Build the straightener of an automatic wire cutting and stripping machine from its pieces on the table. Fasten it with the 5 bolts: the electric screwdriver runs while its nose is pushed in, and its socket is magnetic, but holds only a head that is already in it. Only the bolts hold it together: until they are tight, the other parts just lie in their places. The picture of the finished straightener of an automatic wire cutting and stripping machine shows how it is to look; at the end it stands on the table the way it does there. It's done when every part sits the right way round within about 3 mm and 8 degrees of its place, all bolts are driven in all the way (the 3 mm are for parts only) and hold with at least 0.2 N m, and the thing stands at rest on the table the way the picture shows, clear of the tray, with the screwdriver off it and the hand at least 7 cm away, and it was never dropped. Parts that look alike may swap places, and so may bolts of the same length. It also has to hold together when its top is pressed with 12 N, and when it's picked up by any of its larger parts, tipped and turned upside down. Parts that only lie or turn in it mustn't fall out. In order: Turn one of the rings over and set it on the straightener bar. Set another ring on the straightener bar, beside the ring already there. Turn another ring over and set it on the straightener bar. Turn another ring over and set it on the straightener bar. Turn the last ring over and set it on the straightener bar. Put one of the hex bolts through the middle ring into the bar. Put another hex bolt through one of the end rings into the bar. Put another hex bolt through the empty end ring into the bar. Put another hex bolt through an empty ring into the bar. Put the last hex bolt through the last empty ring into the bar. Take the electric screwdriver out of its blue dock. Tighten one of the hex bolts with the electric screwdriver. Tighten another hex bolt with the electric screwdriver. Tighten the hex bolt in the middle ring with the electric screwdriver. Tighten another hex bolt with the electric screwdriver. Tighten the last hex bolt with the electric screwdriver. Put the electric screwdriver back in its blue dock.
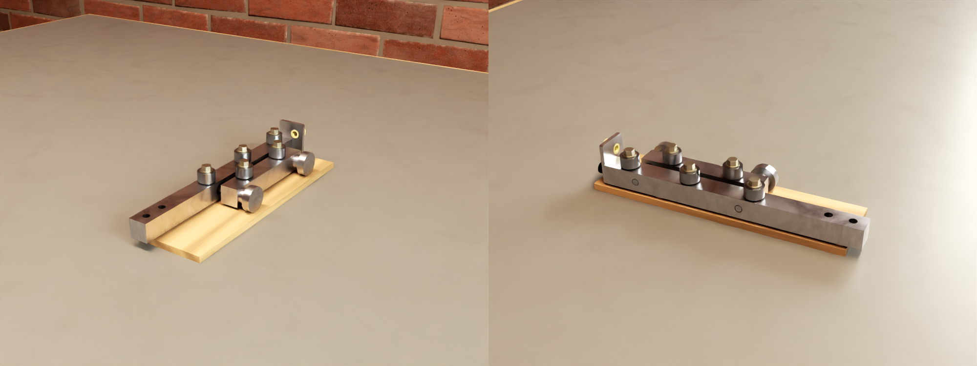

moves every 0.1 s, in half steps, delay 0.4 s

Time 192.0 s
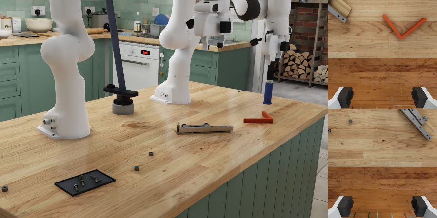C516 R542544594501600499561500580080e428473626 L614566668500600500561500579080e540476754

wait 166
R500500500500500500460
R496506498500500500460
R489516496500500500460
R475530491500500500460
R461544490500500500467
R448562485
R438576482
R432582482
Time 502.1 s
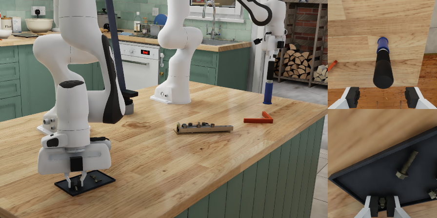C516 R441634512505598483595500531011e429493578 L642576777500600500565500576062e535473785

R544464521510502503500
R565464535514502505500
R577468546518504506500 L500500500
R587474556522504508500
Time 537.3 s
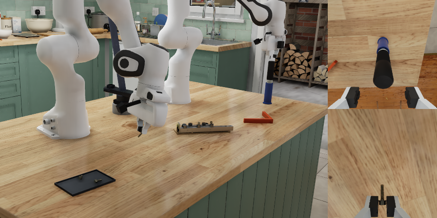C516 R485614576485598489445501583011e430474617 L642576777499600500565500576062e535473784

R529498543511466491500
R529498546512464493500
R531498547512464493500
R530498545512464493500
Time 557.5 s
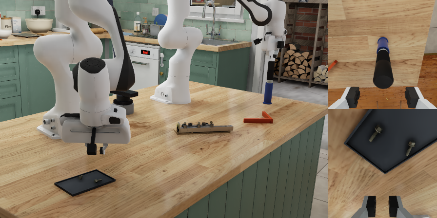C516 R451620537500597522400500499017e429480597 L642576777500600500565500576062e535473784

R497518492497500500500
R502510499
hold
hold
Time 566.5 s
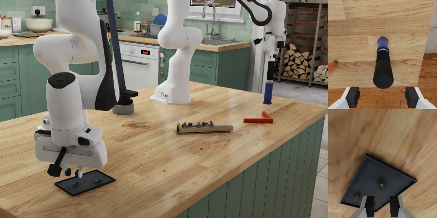C516 R439628513504598517403500524020e431490582 L642576777499600500565500576062e535473784

hold
hold
hold
hold
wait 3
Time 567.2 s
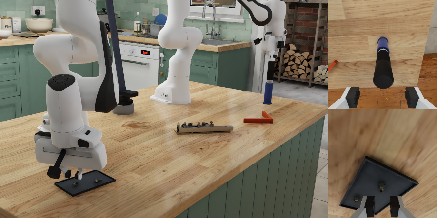C516 R439628513504599517403500524020e431490581 L642576777500600500565500576062e535473784

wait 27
R500502500
R500510500500502500500
R501518502500504500500
R501524502500504500500
R502524499
R500520500
R500512500
R498508501
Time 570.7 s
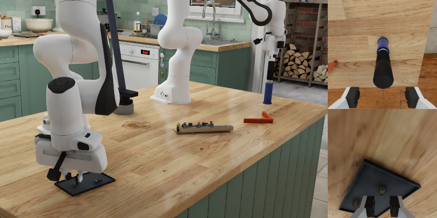C516 R440632513505598517403500526020e432492579 L642576777499600500565500576062e535473784

hold
R500502500
R500500500500500500480
hold
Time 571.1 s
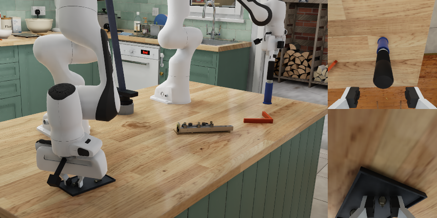C516 R440635513505598517404500526020e432493578 L642576777499600500565500576062e535473784

hold
hold
hold
hold
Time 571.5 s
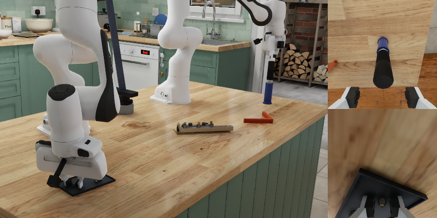C516 R440635513505598517404500526011e432494577 L642576777500600500565500576062e535473784

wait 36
R500492500
R499482498
R503472498
R511468501
R526464507497500502500
R543460512492500503500
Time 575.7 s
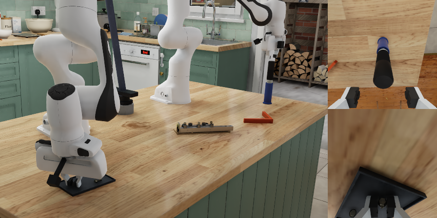C516 R439634513505599517404500526011e432493578 L642576777500600500565500576062e535473784

R563462522488498504500
R579466527485498504500
R591470535481496505500
R593472541479496506500
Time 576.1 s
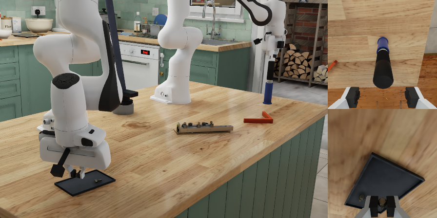C516 R443627514504599515404500526011e432490582 L642576777500600500565500576062e535473785

R597474549479496506500
R596478552481498505500e528486549
R596480557480496503500
R591484561478496504500
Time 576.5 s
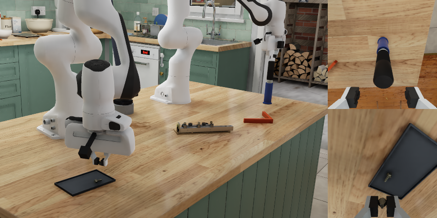C516 R460620520501600503403500525011e435484592 L642576777500600500565500576062e535473784

R586486567478496504500
R583488570481496505500
R579488572481496505500
R578486576480498503500
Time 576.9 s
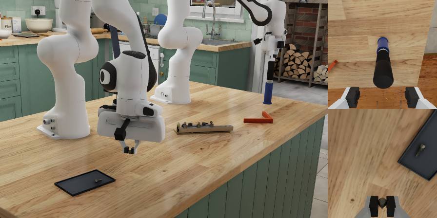C516 R480615532497599488403500523011e440481602 L642576777500600500565500576062e535473785

R574486579480498503500
R570488580481496505500
R567490585479496506500e518502549
R565492589478496504500
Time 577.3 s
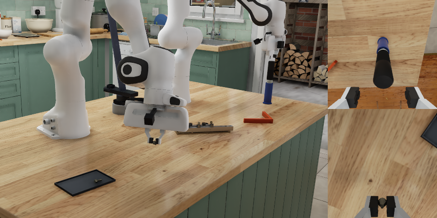C516 R497612547494596473402500521011e444480612 L642576777500600500565500576062e535473785

R558496594478496504500
R551498595481496505500 L500500500
R546496598481496505500
R543496601480498503500
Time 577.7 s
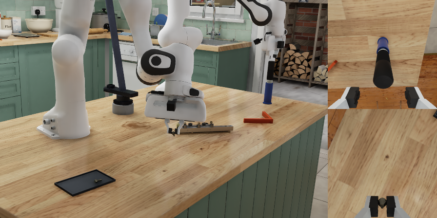C516 R514610567492590457402500519011e448480624 L642576777500600500565500576062e535473785

R539498604478498504500
R533502604478496504500
R529504602478496504500
R526504604478496504500e519524564
